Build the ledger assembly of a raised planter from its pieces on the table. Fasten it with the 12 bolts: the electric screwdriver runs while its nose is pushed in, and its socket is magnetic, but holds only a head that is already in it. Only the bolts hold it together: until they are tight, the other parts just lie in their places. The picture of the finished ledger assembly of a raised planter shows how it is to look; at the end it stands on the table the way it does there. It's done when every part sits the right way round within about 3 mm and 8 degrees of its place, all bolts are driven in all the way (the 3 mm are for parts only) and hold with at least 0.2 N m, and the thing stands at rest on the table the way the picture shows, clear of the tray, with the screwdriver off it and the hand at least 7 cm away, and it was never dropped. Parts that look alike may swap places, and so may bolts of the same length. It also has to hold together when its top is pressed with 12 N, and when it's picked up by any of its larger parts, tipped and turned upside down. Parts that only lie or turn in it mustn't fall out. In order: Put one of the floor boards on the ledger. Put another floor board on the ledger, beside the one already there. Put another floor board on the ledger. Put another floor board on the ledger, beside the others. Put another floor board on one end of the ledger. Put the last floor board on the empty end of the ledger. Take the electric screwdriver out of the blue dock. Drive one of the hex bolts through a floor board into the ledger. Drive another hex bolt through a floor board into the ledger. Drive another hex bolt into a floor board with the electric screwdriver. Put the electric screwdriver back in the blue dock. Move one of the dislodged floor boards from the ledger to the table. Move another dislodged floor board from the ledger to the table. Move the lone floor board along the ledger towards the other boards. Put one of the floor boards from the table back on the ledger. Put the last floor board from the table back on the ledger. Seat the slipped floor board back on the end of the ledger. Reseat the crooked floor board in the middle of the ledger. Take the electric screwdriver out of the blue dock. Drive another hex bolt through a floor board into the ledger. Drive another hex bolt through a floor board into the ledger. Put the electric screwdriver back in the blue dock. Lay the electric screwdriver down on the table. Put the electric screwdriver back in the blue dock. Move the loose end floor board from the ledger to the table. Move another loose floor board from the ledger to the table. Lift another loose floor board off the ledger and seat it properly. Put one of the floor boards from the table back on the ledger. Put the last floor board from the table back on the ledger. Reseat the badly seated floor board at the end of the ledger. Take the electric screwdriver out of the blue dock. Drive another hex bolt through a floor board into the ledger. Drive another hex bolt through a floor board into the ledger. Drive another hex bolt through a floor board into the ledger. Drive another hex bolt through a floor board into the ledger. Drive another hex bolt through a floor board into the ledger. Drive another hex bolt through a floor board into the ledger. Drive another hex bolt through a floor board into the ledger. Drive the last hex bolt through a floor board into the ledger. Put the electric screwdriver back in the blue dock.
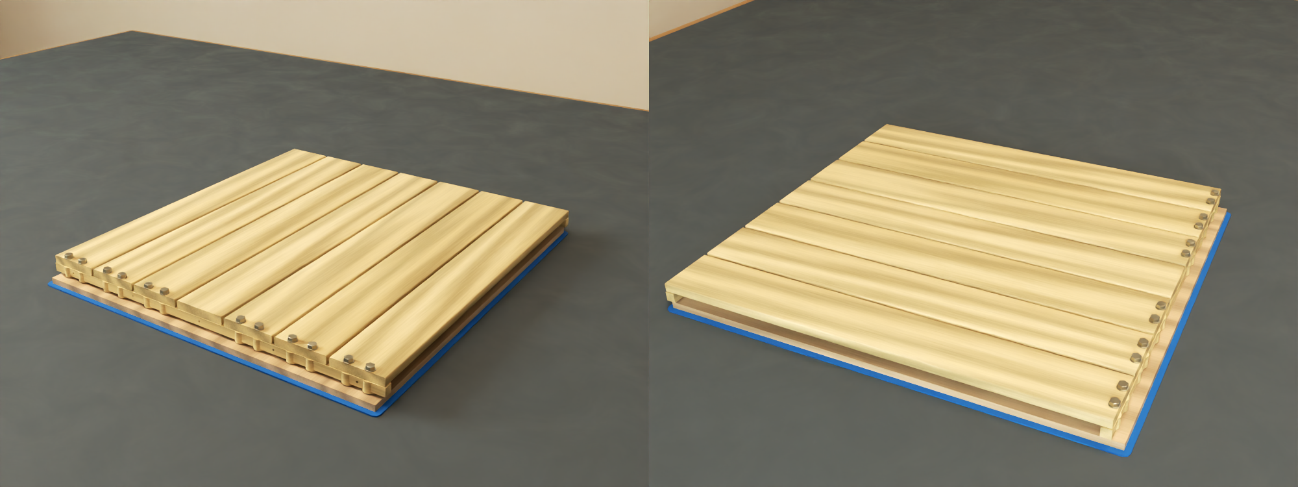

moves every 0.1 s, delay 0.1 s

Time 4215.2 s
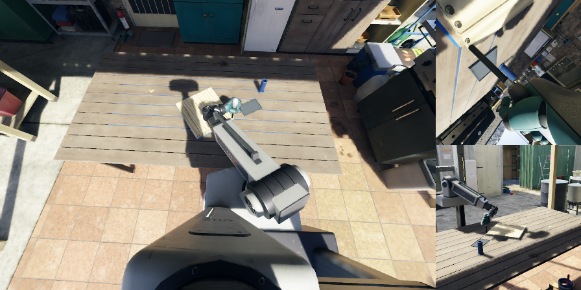C569 R540687381598508483515519597000t535566601i518532574m505529574r491527569l480528568e498663344

Rr501501487
hold
hold
Rr500501486
hold
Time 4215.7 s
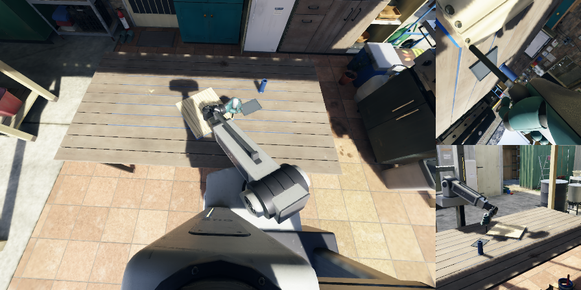C569 R540688381598508483516519597000t535565602i518532574m505529574r492526568l480528568e498663344

Rr500500486
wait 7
Rl502501480
hold
R501501501r500501486
R500499500
R500498500
R500498501t499501499
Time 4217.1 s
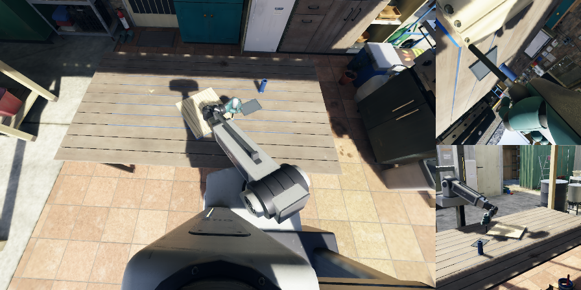C569 R540687381598508482516519597000t535565602i518532574m505529574r492526568l480527568e498662344

R500498502
R500496501
R501494500l502501480
R501493500
R501495501
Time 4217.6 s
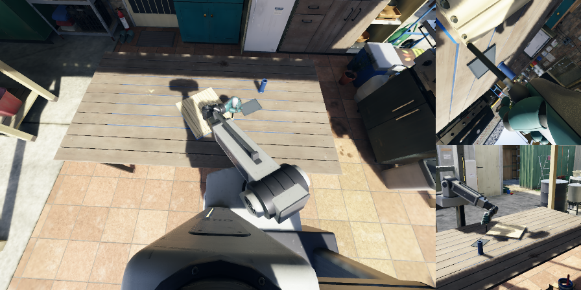C569 R540684381598506483516519597000t535565601i518532574m505529574r492526568l480528568e497661344

hold
Rt500502500
hold
hold
hold
Rt499502499
hold
hold
hold
Rt498502498
hold
Rr500502486
hold
hold
hold
hold
Rt499501500
Rl502501479
hold
hold
hold
hold
hold
hold
hold
hold
hold
Rr499502486
hold
hold
hold
hold
hold
Rr500502486
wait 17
R501493501
R501485501
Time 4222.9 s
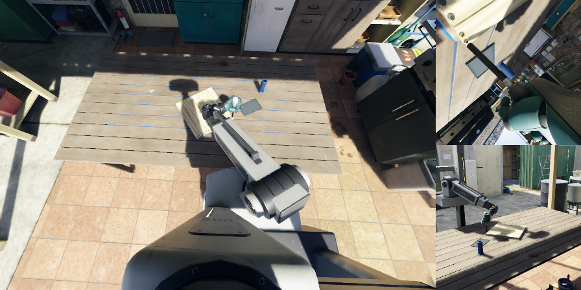C569 R540684381598506483516520597000t536565602i518532574m505529574r492526568l480528568e497660344

R501480501
R501479501
R501485501
hold
hold
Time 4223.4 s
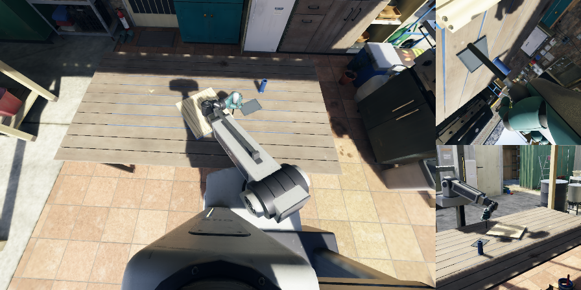C569 R540675381598507483516520597000t536565602i518532574m505529574r492526568l480528568e498653343

R501500501
hold
hold
hold
Rt498502499
hold
hold
hold
hold
hold
hold
Rt499502499
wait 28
R502494502
R503485504
